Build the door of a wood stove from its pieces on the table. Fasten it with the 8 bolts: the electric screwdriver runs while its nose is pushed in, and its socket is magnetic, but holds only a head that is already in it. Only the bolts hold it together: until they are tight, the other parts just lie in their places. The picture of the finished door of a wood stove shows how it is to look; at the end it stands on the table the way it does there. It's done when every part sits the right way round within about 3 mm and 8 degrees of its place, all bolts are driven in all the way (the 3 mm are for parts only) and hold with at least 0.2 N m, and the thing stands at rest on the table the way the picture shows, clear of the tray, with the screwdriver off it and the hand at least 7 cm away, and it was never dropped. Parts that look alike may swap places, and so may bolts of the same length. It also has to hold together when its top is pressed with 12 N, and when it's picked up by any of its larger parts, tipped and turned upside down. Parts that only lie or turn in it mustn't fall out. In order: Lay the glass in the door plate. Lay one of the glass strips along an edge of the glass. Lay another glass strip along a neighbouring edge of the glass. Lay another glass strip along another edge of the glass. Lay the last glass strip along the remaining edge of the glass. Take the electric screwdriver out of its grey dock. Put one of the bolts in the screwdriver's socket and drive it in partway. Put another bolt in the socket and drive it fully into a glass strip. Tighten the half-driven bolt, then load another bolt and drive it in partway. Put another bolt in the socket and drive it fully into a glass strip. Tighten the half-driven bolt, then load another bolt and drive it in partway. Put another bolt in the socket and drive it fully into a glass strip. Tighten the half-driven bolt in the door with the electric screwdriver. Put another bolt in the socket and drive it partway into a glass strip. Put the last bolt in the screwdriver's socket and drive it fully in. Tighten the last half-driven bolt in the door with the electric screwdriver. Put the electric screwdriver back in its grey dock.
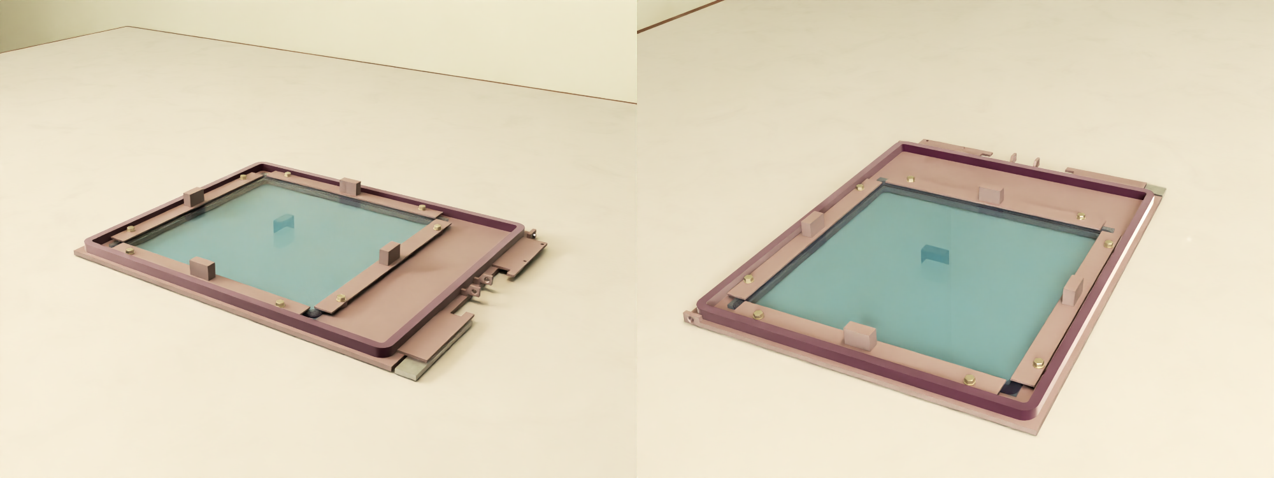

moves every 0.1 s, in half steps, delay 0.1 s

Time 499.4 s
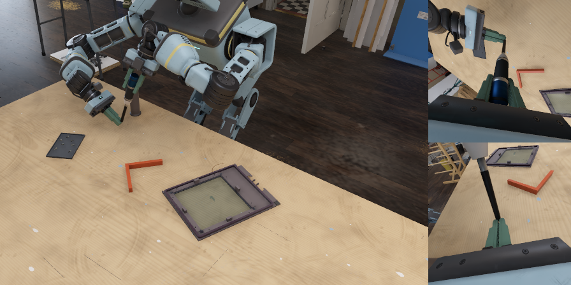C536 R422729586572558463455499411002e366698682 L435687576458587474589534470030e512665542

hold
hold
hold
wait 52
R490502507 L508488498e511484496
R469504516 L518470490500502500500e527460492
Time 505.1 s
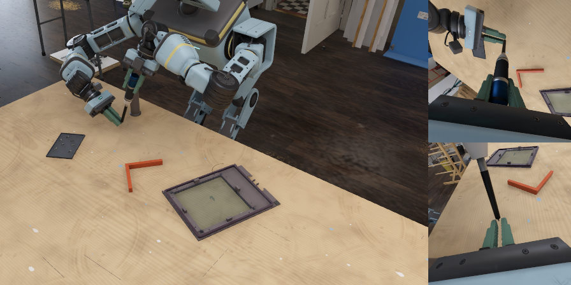C536 R422729586573558463455499411009e366698682 L435687576459587474589534470030e512665542

R442506516504498507500 L541470477497508499500
R422512512510494518500 L567486460496518493500e579488477
R407510492515488533500 L584498448495524491500
R401514473520482548500e496448428 L593506441493526490500
R395512460523480558500 L594510441491528490500
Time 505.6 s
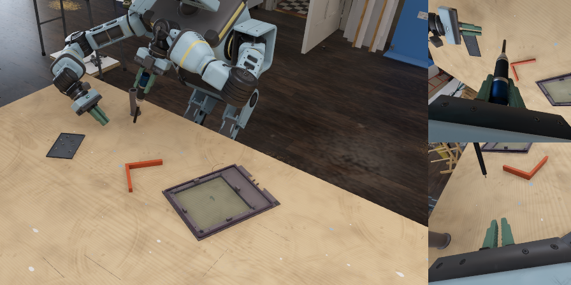C536 R408731589568566468458500409009e364694682 L445683570459588476587530461030e529660537

R394512458521480560500 L594512441490528488500
R399512461519480559500 L594512441490528488500
R404508463516482556500 L594510441491528490500
R416508468511484549500 L594510441491528492500e625506530
R430508472510486543500e524470448 L594512441489528493500
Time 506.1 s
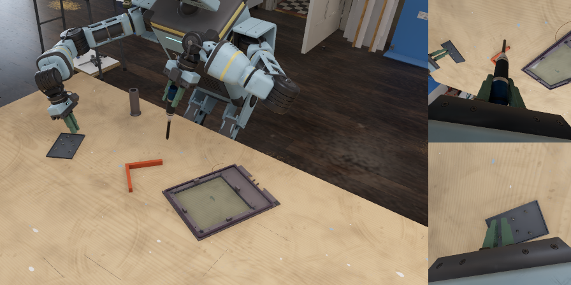C536 R378735578526596493477500403009e368680659 L473686552462590480575517435030e562665538

R447516477506490534500 L591512444487528492500e609510545
R463524482503494522500 L589510444487528492500
R481536491502496512500 L582514447489526493500
R492526496 L573510452490522495500
R500516500 L558516465492516496500
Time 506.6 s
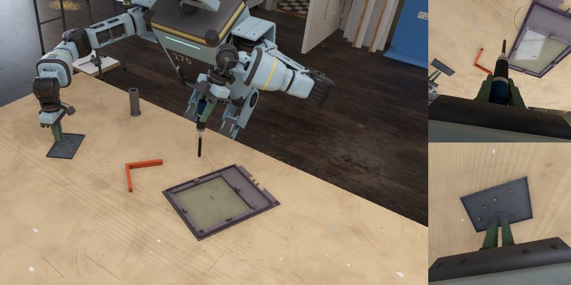C536 R365740573501600500485500401009e373678649 L498690537463591480556505417030e591666551

L541524477495512497500
L521528487497508499500
L507524496
L502514499
L501506502
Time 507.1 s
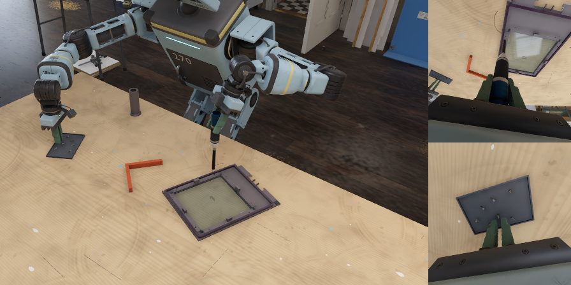C536 R365742573500600500485500401009e373679649 L507696531462590480548501412030e601665559

R500500500
hold
hold
hold
hold
hold
hold
hold
hold
L500498500
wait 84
L500500500
L500504500
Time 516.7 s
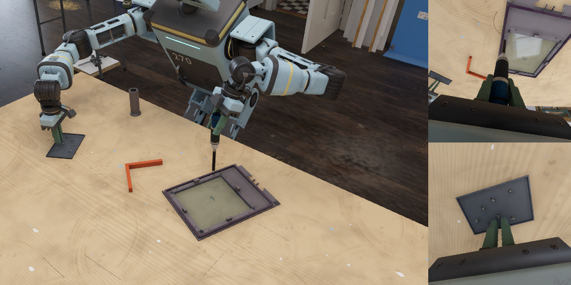C536 R365742573500600500485500401009e373679649 L507697531462590480548501412030e601665559

L503508501
L505508503
L504506501
L504506501
L503504501
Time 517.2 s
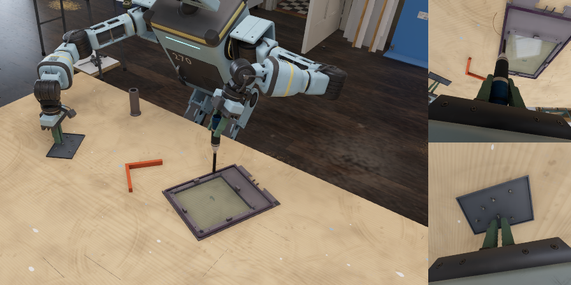C536 R365742573500600500485500401009e373679649 L508699531462590480548501412030e602665560

L503502501
L500502500
L500504500
hold
L500502500
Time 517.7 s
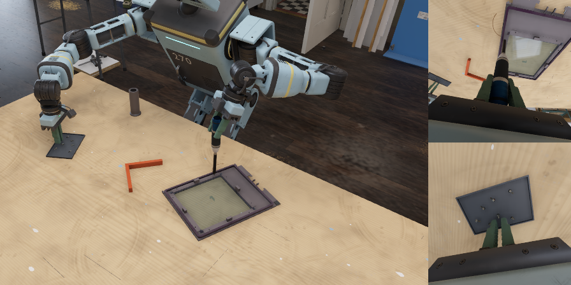C536 R365742573500600500485500401009e373679649 L508700531462590480548501412030e602665560

L500502500
L501502502
L501502502
hold
L500500500
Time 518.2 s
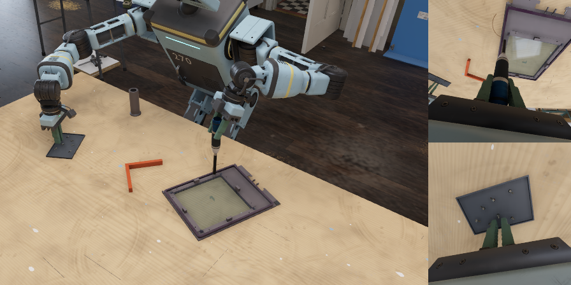C536 R365742573500600500485500401009e373679649 L508701531462590480548500412030e602665561

L500500500
L500502500
hold
L500498500
hold
L500498500
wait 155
R500504500500504500500 L501502502
R501510502500508500500 L501508502
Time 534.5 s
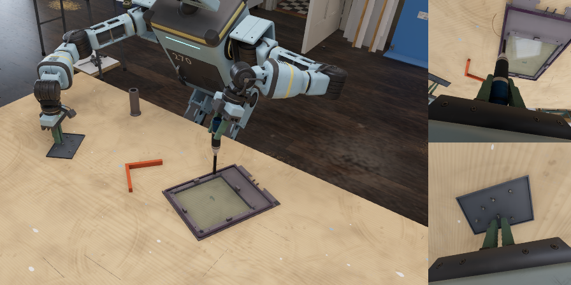C536 R365742573500600500485500401009e373679649 L508702531462590480548501412030e602665561

R501512502500510500500 L500510500
R501512502500514500500 L500512500
R500510500500514500500 L500512500
R500508500500512500500 L500512500
R500506500
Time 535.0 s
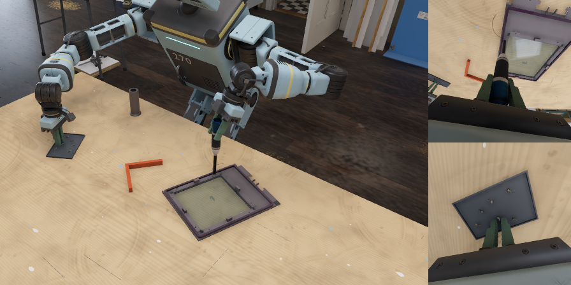C536 R365745573500600500474500403009e374681649 L508703531462590480548500412030e603665561

hold
R499504498 L500510500
hold
hold
R500502500500500500491
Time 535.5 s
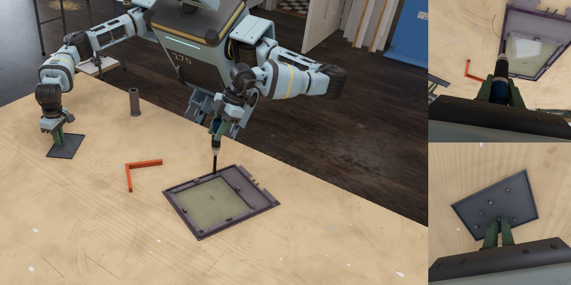C536 R365746573500600500472500404009e374681649 L508703532462590480548500412030e603665561

L500510500
hold
hold
L499510498
hold
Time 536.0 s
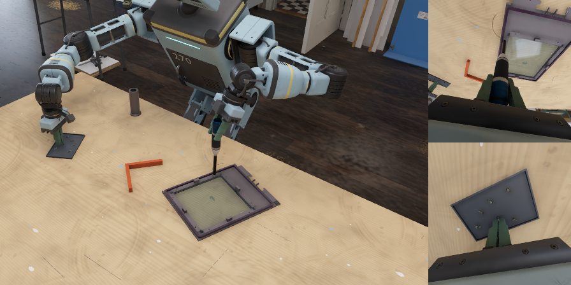C536 R365746573500600499472500404002e374681649 L508703532462590480548500412030e603665561

hold
L500510500
hold
L500506500
L500502500
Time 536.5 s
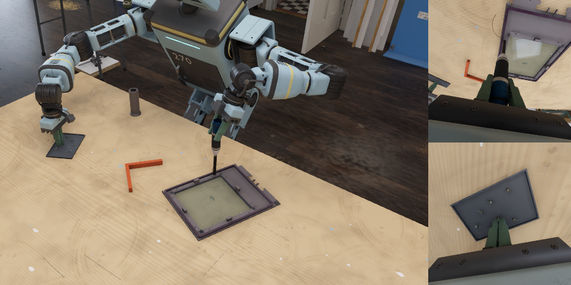C536 R365746573500600499472500404002e374681649 L508703531462590480548500412030e603665561

L500496500
L500490500
L500486500
L500478500
L497478499
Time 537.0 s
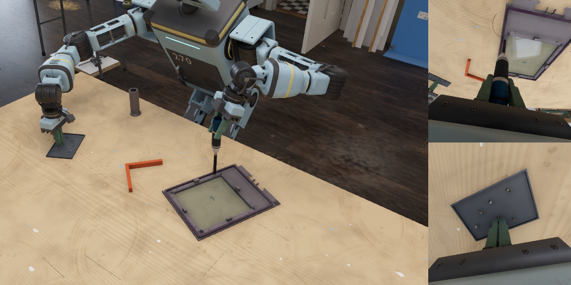C536 R365746573500600500472500404002e374681650 L508701531462590480548501412030e602665561

L497484497
L495488497
L495492497
hold
L497498499
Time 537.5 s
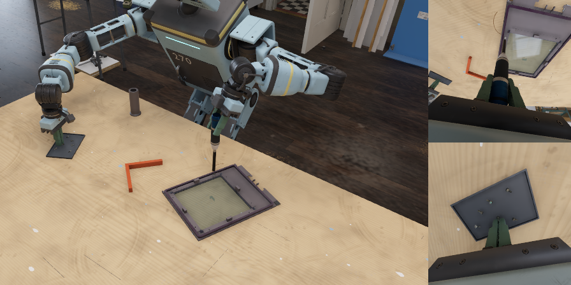C536 R365746573500600500472500404002e374681649 L507697531462590480548501412030e601665559

hold
L500498500
hold
hold
hold
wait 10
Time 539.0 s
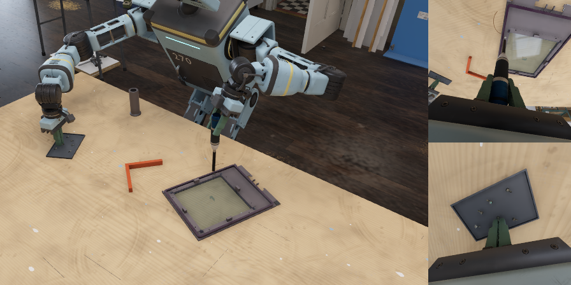C536 R365746573500600500472500404002e374681649 L507697531462590480548501412030e601665559

hold
hold
hold
hold
hold
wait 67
